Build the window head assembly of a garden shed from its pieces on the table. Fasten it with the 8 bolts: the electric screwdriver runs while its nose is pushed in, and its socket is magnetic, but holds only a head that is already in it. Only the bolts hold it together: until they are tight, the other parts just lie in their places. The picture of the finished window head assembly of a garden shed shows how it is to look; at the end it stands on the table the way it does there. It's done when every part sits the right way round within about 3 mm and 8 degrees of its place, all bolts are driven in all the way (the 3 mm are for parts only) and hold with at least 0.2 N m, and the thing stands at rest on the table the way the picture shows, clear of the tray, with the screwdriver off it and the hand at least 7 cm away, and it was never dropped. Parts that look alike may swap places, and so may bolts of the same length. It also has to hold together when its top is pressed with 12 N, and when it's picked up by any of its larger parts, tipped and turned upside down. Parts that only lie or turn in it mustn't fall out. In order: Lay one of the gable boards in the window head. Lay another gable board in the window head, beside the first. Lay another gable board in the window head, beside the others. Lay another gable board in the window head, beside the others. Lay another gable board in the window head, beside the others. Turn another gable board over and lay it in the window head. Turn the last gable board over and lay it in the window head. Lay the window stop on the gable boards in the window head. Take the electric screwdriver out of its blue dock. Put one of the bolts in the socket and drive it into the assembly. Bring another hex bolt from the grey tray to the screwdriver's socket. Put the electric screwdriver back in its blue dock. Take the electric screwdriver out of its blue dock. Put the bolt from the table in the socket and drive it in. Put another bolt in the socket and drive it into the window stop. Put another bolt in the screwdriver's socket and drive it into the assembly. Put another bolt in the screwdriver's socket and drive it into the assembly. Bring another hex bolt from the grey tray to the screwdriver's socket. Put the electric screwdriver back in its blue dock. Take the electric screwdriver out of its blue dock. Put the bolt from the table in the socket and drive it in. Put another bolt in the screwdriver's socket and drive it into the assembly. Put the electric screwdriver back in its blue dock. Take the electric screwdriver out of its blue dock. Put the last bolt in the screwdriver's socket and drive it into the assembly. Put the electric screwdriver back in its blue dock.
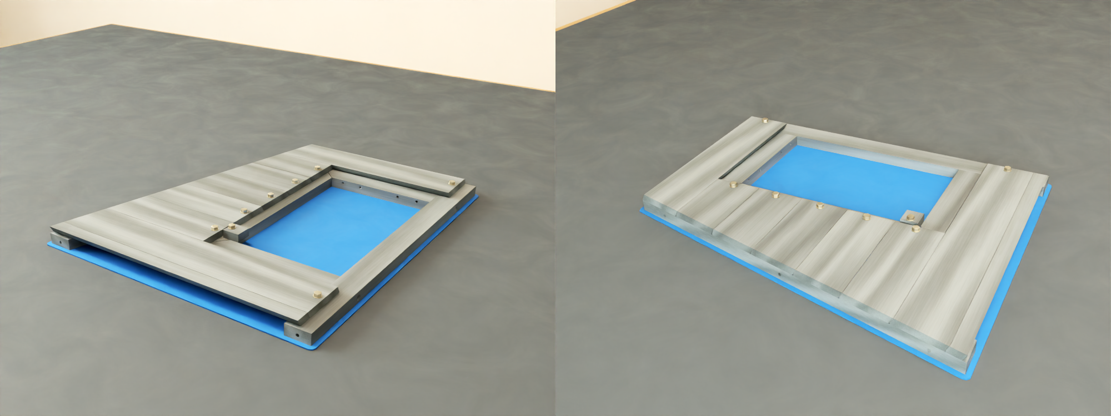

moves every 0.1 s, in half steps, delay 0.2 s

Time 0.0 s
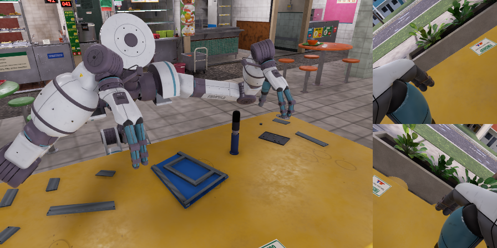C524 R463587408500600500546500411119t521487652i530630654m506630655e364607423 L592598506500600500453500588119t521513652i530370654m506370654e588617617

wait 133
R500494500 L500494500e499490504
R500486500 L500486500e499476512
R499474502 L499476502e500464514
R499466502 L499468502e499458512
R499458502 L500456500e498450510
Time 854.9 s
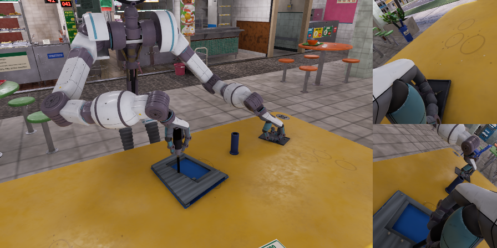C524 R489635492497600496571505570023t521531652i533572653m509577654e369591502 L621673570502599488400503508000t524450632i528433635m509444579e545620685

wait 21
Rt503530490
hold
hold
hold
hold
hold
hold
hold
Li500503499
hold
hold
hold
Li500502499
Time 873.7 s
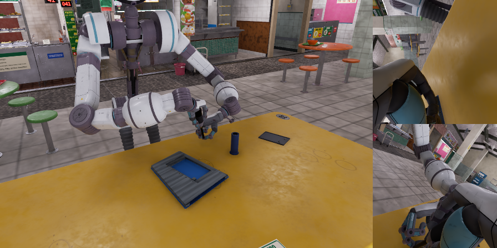C524 R516630549515595528559468574023t520531652i532572654m509577654e386610516 L522661559472555421594500466000t525450634i528434635m509445581e549611698

R501498503506534512500
R501498503506534512500
R502500501506534512500
R500500500506534512500
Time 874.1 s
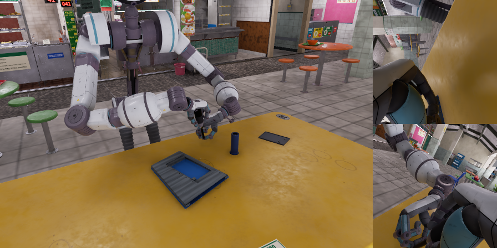C524 R516630549514595529579471555023t520531652i532572654m509577654e381612517 L522661559472555421594500466000t525450634i528434635m509445581e549611699

R500500500506534512500
R500500500506534510500 Lt499497499
R500498500506534512500e487506505
R501498498506534512500
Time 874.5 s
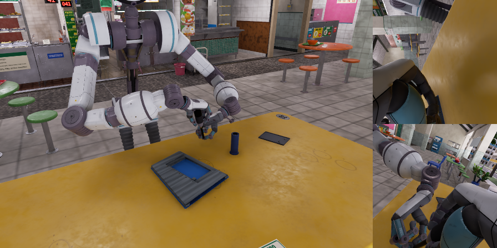C524 R516630549513594530592477531023t520531652i532572654m509577654e377614519 L522661559472555421594500466000t525450634i528435635m509445581e549611698

R503500499506534512500
R503500499506534512500
R501498498504532511500 Lt500497498
R501498498503524508500
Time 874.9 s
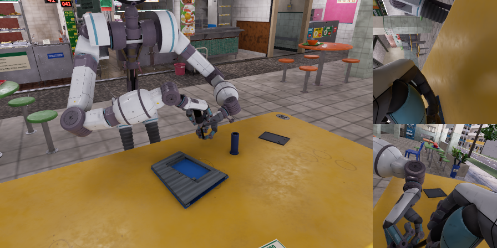C524 R517630549512594532599485505023t520531652i532571654m509577654e376616521 L522661559472555421594500466000t525449634i528435635m509445581e549611698

R500500500
R501500503497492496500
R501500503496484494500
R500500500497490496500
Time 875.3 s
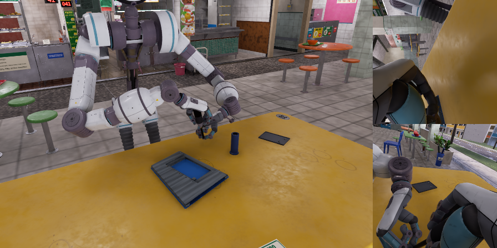C524 R517630549513594532599489494023t520531652i532571654m509577654e376617522 L522661559472555421594500466000t525449633i528435635m509445581e549611699

hold
hold
hold
hold
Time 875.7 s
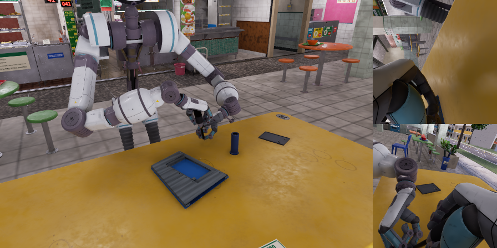C524 R517630549512594532599487499023t520531652i532571654m509577654e376616521 L522661559472555421594500466000t525449633i528435635m509445581e549611698

R500498500497490496500
R497498501495476491500
R497496501494468488500
R498498499493468488500
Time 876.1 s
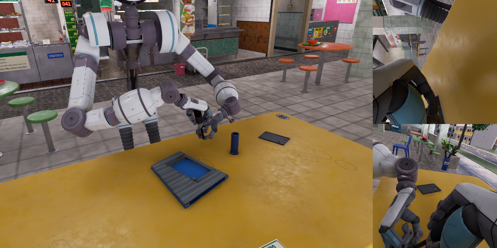C524 R517630549512594532599486504023t520531652i532571654m509577654e376615520 L522661559472555421594500466000t525449633i528435635m509445581e549611698

R498498499493466488500 L500502500
R497498501494466488500
R500496500503512504500 L500498500
R503498499505526509500
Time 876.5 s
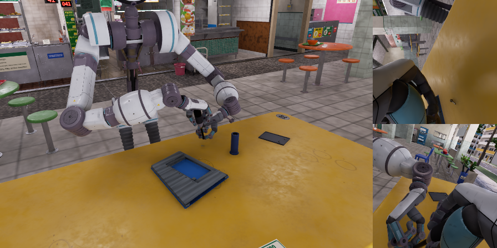C524 R516630549514595530593477530023t520531652i532572654m509577654e377612517 L522661559472555421594500466000t525449633i528435635m509445581e549611698

hold
R500496500
hold
hold
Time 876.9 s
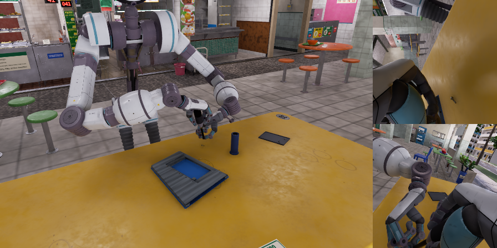C524 R517630549513594530595479522023t520531652i532572654m509577654e376613518 L522661559472555421594500466000t525449633i528435635m509445581e549611698

hold
hold
hold
hold
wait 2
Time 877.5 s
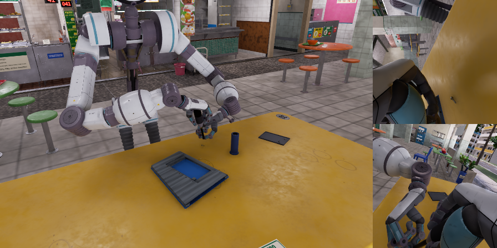C524 R517630549513594530595480522023t520531652i533571653m509577654e376613518 L522661559472555421594500466000t525449633i528435635m509445581e549611698

hold
hold
hold
hold
hold
hold
hold
hold
hold
hold
hold
hold
hold
hold
hold
hold
Ri498486494
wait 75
Rt504530491
hold
hold
hold
hold
hold
R498496499
R498490499
R497484496
R497476492
R497474492
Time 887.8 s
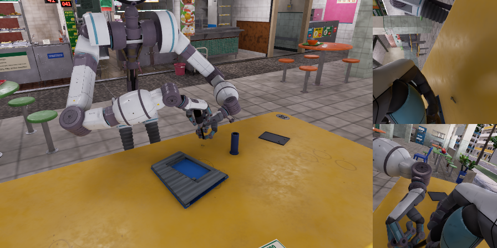C524 R516629549513594530595479522023t520531652i533571653m509577654e376612517 L522661559472555421594500466000t525449633i528435635m509445581e549611698

R496478494
R497486496
R499492497
hold
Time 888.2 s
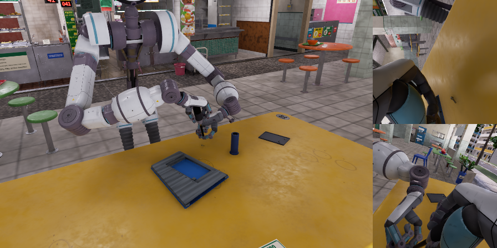C524 R516625547513594530595479522023t520531652i533571653m509577654e376611516 L522661559472555421594500466000t525449633i528435635m509445581e549611698

hold
hold
hold
hold
hold
hold
hold
hold
hold
hold
hold
hold
hold
hold
hold
hold
hold
hold
hold
Rt503530491
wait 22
L500496500
L500490500
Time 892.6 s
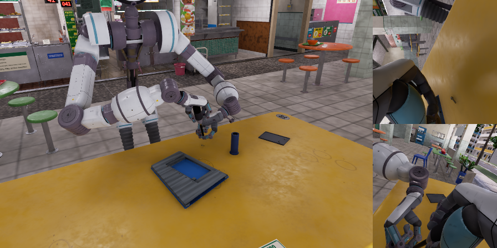C524 R516624547513594530595479522023t520531652i533571653m509577654e376611516 L522661559472555421594500466000t525449633i528435635m509445581e549611698

L500476504504498502500
L502462510507496503500
L506462516514492507500
L509470524524486511500
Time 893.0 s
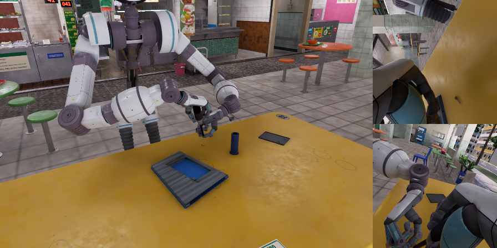C524 R516624547513594530595479522023t520531652i533571653m509577654e376611516 L523655560473558423595503469000t525449633i528435635m509445581e551608700

L509478528529482514500
L512480530529482514500
L514482531527480513500
L517482530525478512500e518454526
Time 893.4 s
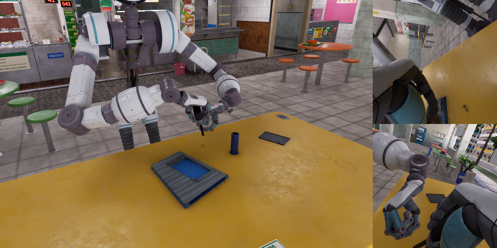C524 R516624547513594530595479522023t520531652i533571653m509577654e376611516 L525651566476569432597516482000t525449633i528435635m509445581e555600704

L518482533525478512500
L521482534525476512500
L522484537524474511500
L522482537522474510500
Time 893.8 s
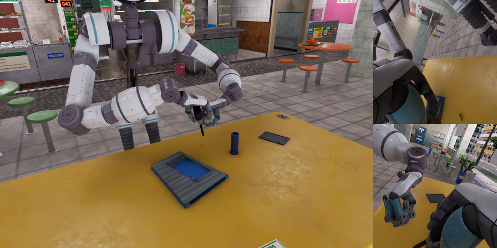C524 R516625547513594530595479522023t520531652i533571653m509577654e376610516 L530647574481581444596526506000t525449633i528435635m509445581e559590710

L526480539522474510500
L529480538522472510500
L530480539521470508500
L530480540519470507500
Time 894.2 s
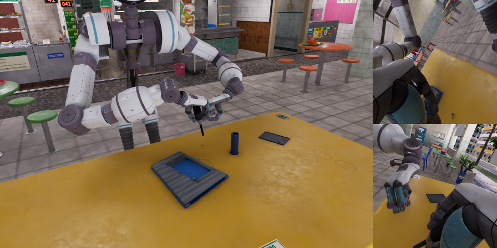C524 R516624547513594530595479522023t520531652i533571653m509577654e376610516 L536643583486588455590531531000t525449633i528435635m509445581e559580719

L531478541517470506500
L534476540517468506500e474470545
L537474539517468506500
L538474538515468505500
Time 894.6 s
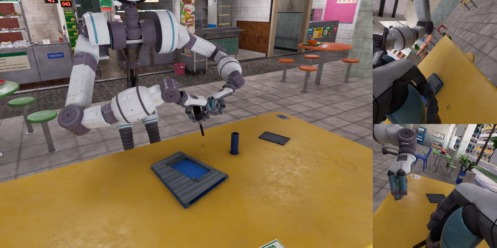C524 R516625547513594530595479522023t520531652i533571653m509577654e376611516 L543638593491593465578529555000t525449633i528435635m509445581e554573729

L540472537514466504500e462480542
L542474538514466504500
L545470537512466503500
L546470537512466503500e466480535
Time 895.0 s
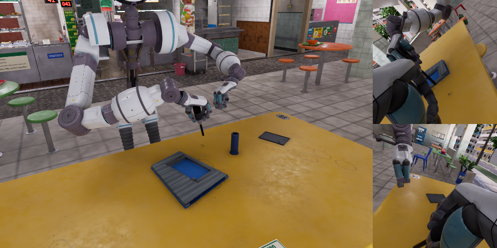C524 R516624547514594530595479522023t520531652i533571653m509577654e376611516 L551633600495596472563525574000t525449633i528435635m509445581e546569738

L547468536510466502500
L545466532508464502500
L547464531508464502500
L549466532508464502500e462512520
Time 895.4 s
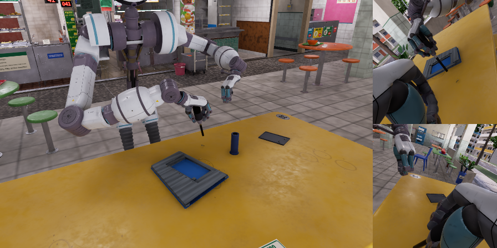C524 R516624547514594530595479522023t520531652i533571653m509577654e376611515 L562626608499598478540520589000t525449633i528435635m509445581e538565746

Re499496506 L550466530506464501500
L551464528506464501500e468506516
Re499484502 L551458528504464500500
L548472534506464501500e473512511
